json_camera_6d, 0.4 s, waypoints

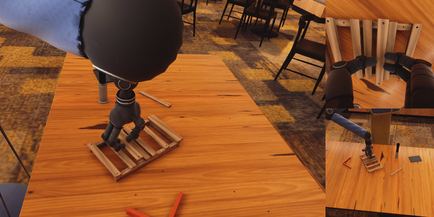R -135 122 928, -10 81 58, -74 33 -58, 15, tips 0 -18 157, 15 20 160, -15 20 160. Base. Camera 708, 10 -81 -58
{"arm": {"position": [-0.135, 0.122, 0.928], "rotation": [0.661, 0.492, -0.566, -0.743, 0.329, -0.582], "gripper": 0.015, "thumb": [0.000, -0.018, 0.157], "index": [0.015, 0.020, 0.160], "middle": [-0.015, 0.020, 0.160]}, "base": [0.000, 0.000, 0.000]}

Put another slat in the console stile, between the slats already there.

{"arm": {"position": [-0.131, 0.131, 0.938], "rotation": [0.661, 0.492, -0.566, -0.744, 0.331, -0.581], "gripper": 0.001, "thumb": [0.000, -0.013, 0.155], "index": [0.015, 0.015, 0.158], "middle": [-0.015, 0.016, 0.159]}, "base": [0.000, 0.000, 0.000]}
